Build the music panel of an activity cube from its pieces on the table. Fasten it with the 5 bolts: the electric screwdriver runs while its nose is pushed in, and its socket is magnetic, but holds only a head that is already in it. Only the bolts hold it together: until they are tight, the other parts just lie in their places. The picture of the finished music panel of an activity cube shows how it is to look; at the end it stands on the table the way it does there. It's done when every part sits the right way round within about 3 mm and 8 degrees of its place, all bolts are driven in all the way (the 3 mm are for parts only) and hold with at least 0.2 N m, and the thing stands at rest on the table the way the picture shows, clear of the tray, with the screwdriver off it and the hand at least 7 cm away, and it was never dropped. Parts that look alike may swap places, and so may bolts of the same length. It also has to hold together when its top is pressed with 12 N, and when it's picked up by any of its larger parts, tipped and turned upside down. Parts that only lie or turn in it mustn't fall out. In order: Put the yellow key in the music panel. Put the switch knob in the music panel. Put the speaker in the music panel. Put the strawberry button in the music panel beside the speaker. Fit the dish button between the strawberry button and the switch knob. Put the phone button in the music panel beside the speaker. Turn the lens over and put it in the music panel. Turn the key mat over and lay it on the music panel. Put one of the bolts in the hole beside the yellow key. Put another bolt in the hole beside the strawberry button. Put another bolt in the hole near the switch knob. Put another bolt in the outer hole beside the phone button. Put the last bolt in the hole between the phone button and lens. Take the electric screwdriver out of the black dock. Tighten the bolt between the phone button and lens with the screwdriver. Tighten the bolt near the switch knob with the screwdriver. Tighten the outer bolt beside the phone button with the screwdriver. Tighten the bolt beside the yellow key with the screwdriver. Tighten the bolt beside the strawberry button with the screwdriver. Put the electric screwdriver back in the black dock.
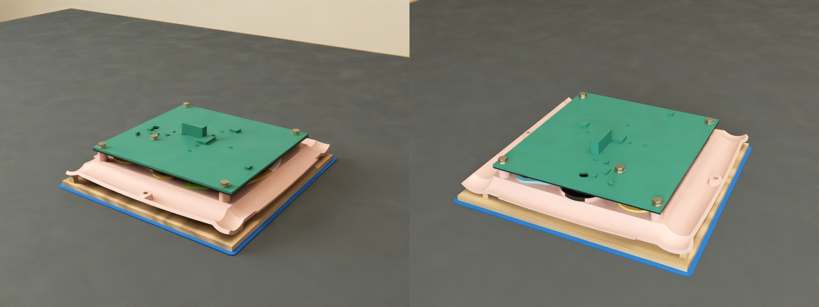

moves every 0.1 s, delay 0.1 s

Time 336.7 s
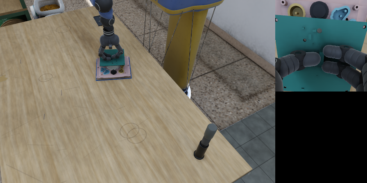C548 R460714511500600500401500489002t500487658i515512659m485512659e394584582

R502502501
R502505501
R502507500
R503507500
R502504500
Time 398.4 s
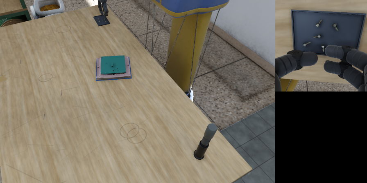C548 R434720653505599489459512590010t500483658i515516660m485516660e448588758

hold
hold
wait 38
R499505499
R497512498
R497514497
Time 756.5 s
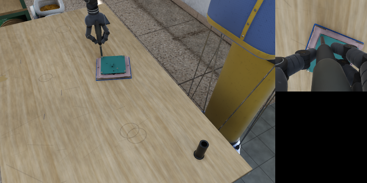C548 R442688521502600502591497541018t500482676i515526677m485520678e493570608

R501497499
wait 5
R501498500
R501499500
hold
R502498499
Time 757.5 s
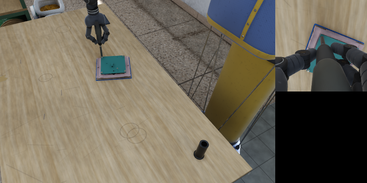C548 R442689521503600502591497541018t500482676i515526677m485520678e493571608

R502498499
R502499500
R501499500
hold
R501498499
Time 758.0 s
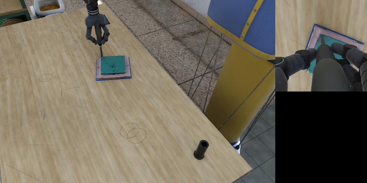C548 R442689521503600502591497541018t500482676i515526677m485520678e493571608

R501498498
R501499498
R500499498m500480491
hold
R501498499500500500500
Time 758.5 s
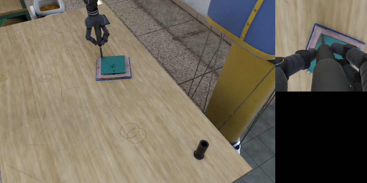C548 R442690521503600502591497541018t500483676i515527677m485521678e492571607

R501498499
hold
R502499500
hold
R502499500
hold
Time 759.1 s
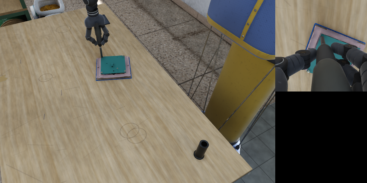C548 R442690521503600502591497541018t500483676i515527677m485520677e492572607

hold
hold
hold
Re509529504
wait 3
R502501500
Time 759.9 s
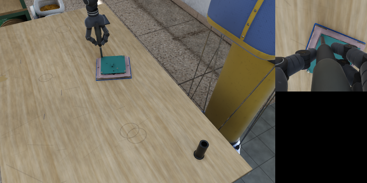C548 R442690521503600502591497541018t500483676i515527677m485520677e494578608

hold
R501501500
R501501500
R501502500
hold
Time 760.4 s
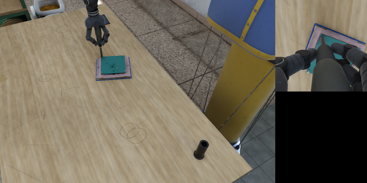C548 R442691521503600501591497541018t500483676i515527677m485520677e494579608

hold
R502501500
R502502500
hold
hold
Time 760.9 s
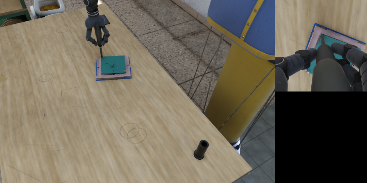C548 R442691521503600501591497541018t500483676i515527677m485520677e494579608

hold
R501502500
hold
hold
R502502500
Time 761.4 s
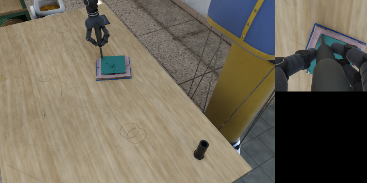C548 R442692521503600501591497541018t500483676i515527677m485520677e494579608

hold
hold
Ri500493499
R501502500
hold
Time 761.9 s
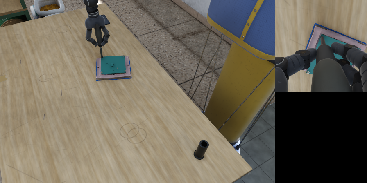C548 R442692521503600502591497541018t500483676i515527677m485520677e494579608

R502502500
Rm500479491
hold
R502502500
hold
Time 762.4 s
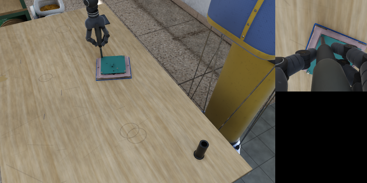C548 R442692521503600502591497541018t500483676i515527677m485520677e494579608

hold
R501502500
hold
R502502500
hold
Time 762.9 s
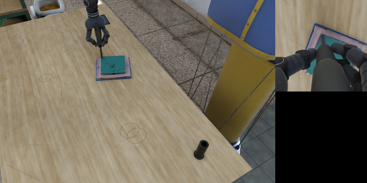C548 R442692521503600502591497541018t500483676i515527677m485520677e494580608

hold
R502502500
Ri500492498m500480492
R502502501
hold
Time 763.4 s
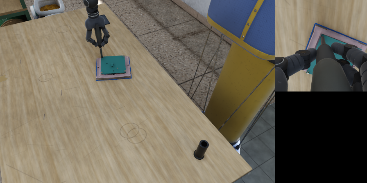C548 R442693521503600501591497541018t500483676i515527678m485520677e494580608

hold
hold
Re510534500
hold
R502503501i500491498
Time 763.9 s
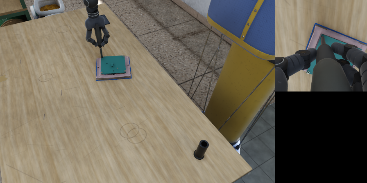C548 R442692520503600501591497541018t500483676i515527678m485520677e495581608

hold
hold
hold
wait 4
R502501500
R501498500
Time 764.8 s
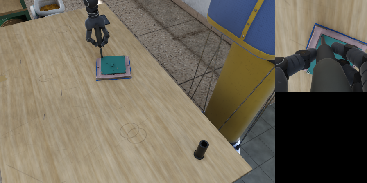C548 R442693521503600501591497541018t500483676i515527678m485520677e497588608

R501494500e498494501
R502490501
R504485499e498487502
R509479495m500481492e497482501
R517481488e496484499
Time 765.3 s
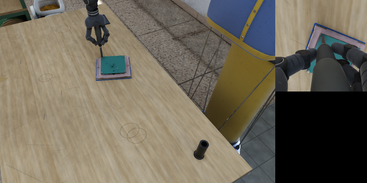C548 R442689521503600501591497541018t500483676i515527678m485520677e496584609

R526490480500500500500e494486497
R532497475e491488494
R534498473e489489491
R534497471e487488489
R533496471e485487487
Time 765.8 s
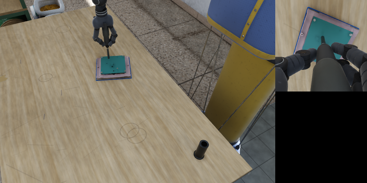C548 R456685510502600501591498541018t500483676i515527678m485520677e492576606

R533496471e484487484
R535496471e483489482
R534497472499500499500e483490481
R527498476e486493483
R521498481e488493484
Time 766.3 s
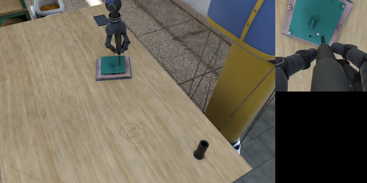C548 R474685494502600501591498541018t500483676i515527678m485520677e482570595

R515502486
R510503492500500500500e496498494
R505499497
hold
hold
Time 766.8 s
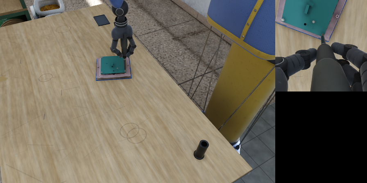C548 R481686488502600501591498540018t500483676i515527678m485520677e477567589

hold
hold
hold
hold
Ri500490497
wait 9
Rm500482493
hold
hold
hold
hold
hold
hold
R501499502
R500500505
R500501505
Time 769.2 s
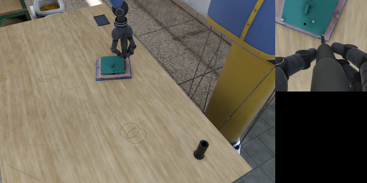C548 R481686488502600501591498541018t500483676i515527678m485520677e477568589

R500501502
R501500500
R501500499
hold
hold
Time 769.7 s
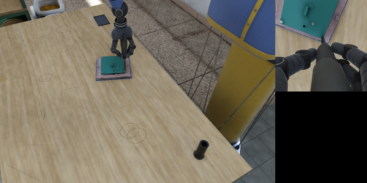C548 R480688489502600501591498541018t500483676i515527678m485520677e478568590

R502498500
hold
hold
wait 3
R501499500
R501501500
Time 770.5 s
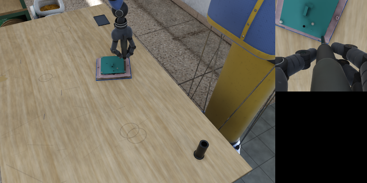C548 R481689489502600501591498541018t500483676i515527678m485520677e478568590

R501502499
R501502499
R502503500
hold
hold
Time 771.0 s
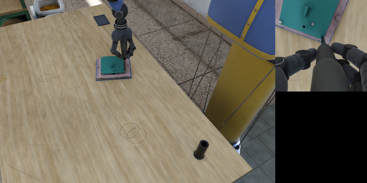C548 R480690489502600501591498541018t500483676i515527678m485519677e478569590

R501502500
hold
Rt500518492i500489497
R501502500500500501500
hold
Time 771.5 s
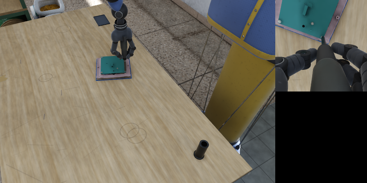C548 R481690489503600500591497541017t500483676i515528678m485520677e478569590

hold
R502502501
R502503501
hold
hold
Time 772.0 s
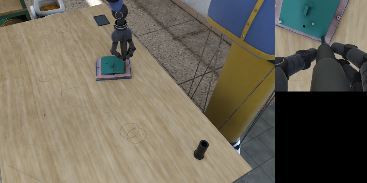C548 R480691489502600500591498541017t500483676i515528678m485520677e478569590

R502502500
hold
hold
R502502501
hold
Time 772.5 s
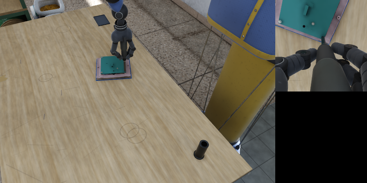C548 R480691489502600500591498541017t500483676i515528677m485520677e478570590

hold
R502502500
hold
R502502500
R502502501
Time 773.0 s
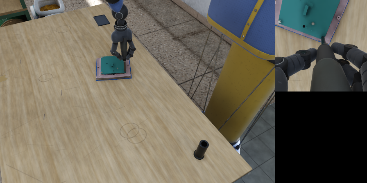C548 R480692489502600500591498541017t500483676i515528677m485520677e478570590

R502502501
hold
R502503500
hold
hold
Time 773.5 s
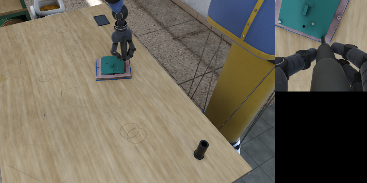C548 R480692489502600500591498541017t500483676i515528677m485519677e478570590

hold
hold
R502502501
hold
hold
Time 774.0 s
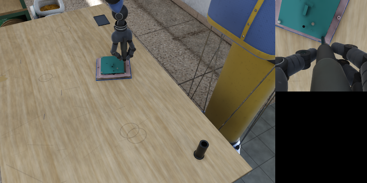C548 R480692489502600500591498541017t500483676i515528677m485519677e478570590

R502502500
R502503500
hold
hold
hold
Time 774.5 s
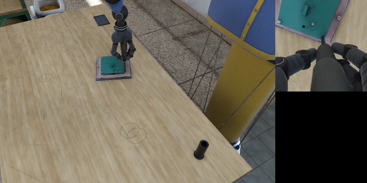C548 R480693489502600500591498541018t500483676i515528677m485520677e478570590

hold
hold
Re532583519
hold
hold
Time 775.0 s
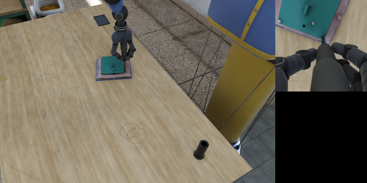C548 R480692489502600500591498541017t500483676i515528677m485519677e478573590

Rm500483494
hold
hold
hold
hold
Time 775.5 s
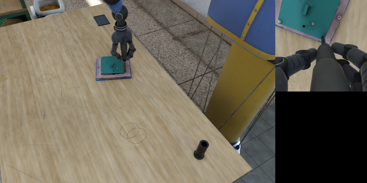C548 R480692489502600500591498541017t500483676i515528677m485519677e484591593

hold
hold
hold
R502500501
R503497501e499496502
R503493501
